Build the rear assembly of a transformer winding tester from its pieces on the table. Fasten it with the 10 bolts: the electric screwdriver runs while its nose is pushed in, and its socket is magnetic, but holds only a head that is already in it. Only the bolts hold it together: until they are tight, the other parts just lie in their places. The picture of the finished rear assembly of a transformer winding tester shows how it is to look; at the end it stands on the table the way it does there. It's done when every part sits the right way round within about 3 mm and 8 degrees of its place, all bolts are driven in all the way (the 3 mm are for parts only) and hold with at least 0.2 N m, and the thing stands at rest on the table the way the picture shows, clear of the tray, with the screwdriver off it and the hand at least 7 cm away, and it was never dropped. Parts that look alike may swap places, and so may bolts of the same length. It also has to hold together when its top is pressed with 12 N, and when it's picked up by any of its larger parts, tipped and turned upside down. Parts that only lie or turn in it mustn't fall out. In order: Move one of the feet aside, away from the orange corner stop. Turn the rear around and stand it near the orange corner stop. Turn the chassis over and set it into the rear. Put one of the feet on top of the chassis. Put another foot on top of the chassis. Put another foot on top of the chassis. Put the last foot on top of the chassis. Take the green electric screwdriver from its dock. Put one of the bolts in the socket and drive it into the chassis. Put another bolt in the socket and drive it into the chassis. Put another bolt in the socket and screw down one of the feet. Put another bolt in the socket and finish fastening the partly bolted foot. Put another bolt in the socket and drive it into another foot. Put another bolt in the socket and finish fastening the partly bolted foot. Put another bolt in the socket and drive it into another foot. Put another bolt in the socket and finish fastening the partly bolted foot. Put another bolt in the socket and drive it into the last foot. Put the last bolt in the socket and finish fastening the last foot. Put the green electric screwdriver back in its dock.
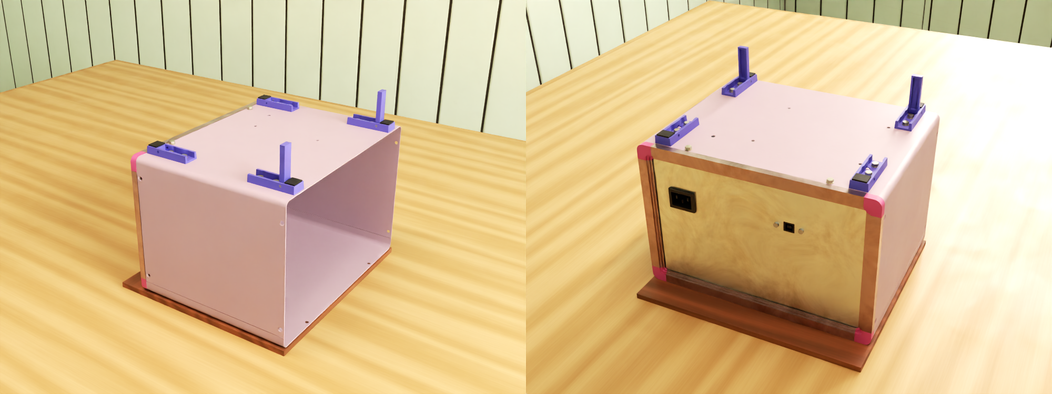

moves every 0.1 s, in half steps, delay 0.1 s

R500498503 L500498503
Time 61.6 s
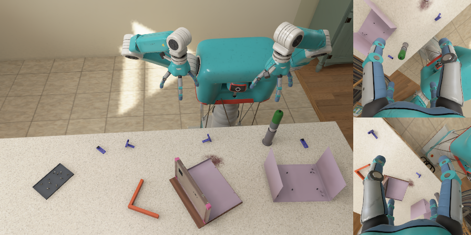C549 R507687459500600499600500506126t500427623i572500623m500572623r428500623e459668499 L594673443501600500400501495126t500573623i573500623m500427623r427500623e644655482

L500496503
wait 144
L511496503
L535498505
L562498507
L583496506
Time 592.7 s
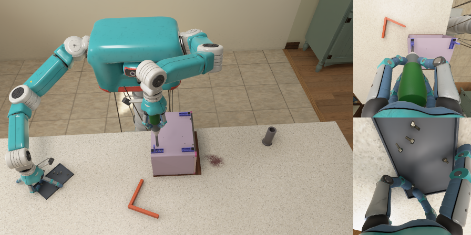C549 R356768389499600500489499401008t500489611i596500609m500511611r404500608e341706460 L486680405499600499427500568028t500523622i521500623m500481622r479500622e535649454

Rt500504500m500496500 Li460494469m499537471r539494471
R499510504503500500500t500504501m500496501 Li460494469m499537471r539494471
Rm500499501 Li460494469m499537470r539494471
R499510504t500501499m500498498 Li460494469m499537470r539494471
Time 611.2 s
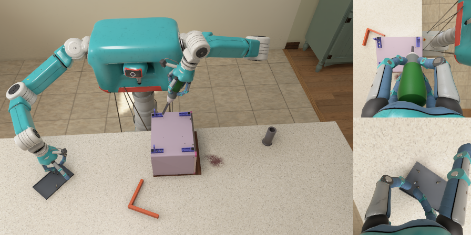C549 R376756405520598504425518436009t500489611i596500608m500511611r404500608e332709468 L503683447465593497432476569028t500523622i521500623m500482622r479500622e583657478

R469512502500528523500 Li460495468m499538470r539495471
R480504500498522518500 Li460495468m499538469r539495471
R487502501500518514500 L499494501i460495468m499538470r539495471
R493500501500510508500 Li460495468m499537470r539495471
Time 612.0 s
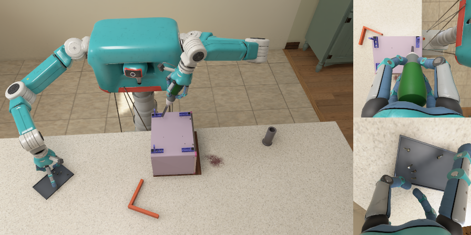C549 R367761405500600501409500459009t500489611i596500608m500511611r404500608e332708469 L502687447465594498431476568028t500523622i521500623m500482622r479500622e583658477

Li460495468m499537470r539495471
Li460495468m499537470r539495471
Li460495468m499538470r539495471
Li460495468m499538470r539495471
Li460495468m499538470r539495471
Li460495468m499537470r539495471
Li460495468m499537470r539495471
Li460495468m499538470r539495471
Li460495468m499538470r539495471
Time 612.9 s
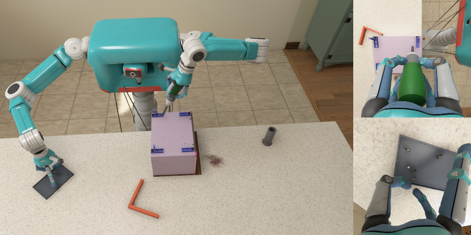C549 R367761405500600501409500459009t500489611i596500608m500511611r404500608e332708469 L502686447465594498431476568028t500523622i521500623m500482622r479500622e583658477

Li460495468m499538470r539495471
Li460495468m499537470r539495471
Li460495468m499537470r539495471
Li460495468m499538470r539495471
Li460495468m499538470r539495471
Li460495468m499538470r539495471
Li460495468m499537470r539495471
L500494506i460495468m499537470r539495471
L500494508i460495468m499538470r539495471
L498496513i460495468m499538470r539495471
L500496514i460495468m499538470r539495471
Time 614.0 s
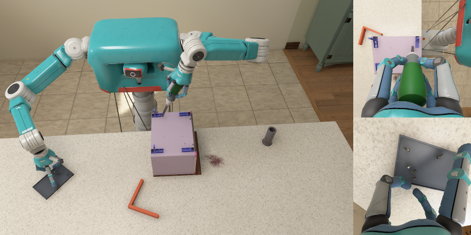C549 R367761405500600501409500459009t500489611i596500608m500511611r404500608e332708469 L502687448465594498431476569028t500523622i521500623m500482622r479500622e583657477

L501496516i460495468m499538470r539495471
L500496517i460495468m499538470r539495471
L498498516i460495468m499538470r539495471
L497498514i460495468m499538470r539495471e503494509
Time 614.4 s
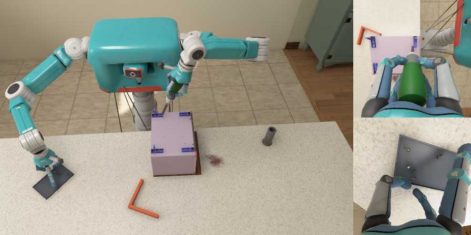C549 R367761405500600501409500459009t500489611i596500608m500511611r404500608e332708469 L502687450465594498431476568028t500523622i521500623m500482622r479500622e584657478

Re497494500 L498498513i460495468m499538470r539495471
L497500511i460495468m499538470r539495471
L497502511i460495468m499538470r539495471
L497504508i460495468m499538470r539495471
